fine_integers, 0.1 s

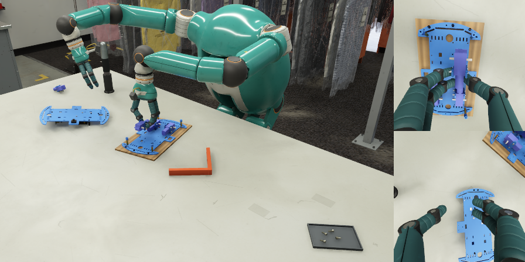R 560 -300 134, -18 26 -95, 56 82 12, 47, tips 0 -33 145, 12 32 147, -12 32 147. L 568 21 67, 10 3 -99, 28 -96 0, 11, tips 0 14 144, 12 -18 146, -12 -12 147. Base. Camera 1278 932 651, -64 -60 -48, -68 73 0
55992,-30021,13365,-8314,-27551,-2987,4749,0,-3283,14494,1152,3189,14662,-1151,3161,14654,56794,2138,6708,-30901,-4440,-1576,1119,0,1367,14412,1151,-1752,14621,-1151,-1173,14660,0,0,0

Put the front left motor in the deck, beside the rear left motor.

55881,-33447,12953,-9657,-27393,-2469,4735,0,-3236,14491,1152,3197,14655,-1152,3169,14648,56730,2214,5609,-30884,-4420,-1635,0,0,-1036,13116,1152,368,13710,-1152,984,13624,-2,23,2
